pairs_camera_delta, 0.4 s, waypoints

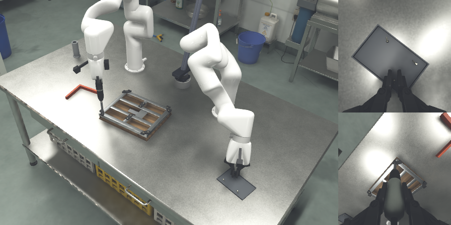R -334 -142 1647, -3 76 65, -16 -65 74, 31. L 294 263 1534, -11 95 28, -98 -14 11, 11. Camera 1989, 3 -75 -66

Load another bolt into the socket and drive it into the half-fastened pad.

R: position x=+0 y=+8 z=+7 rotation rx=-0.2 ry=-0.2 rz=+0.1 grip=-31 | L: position x=+0 y=+0 z=+0
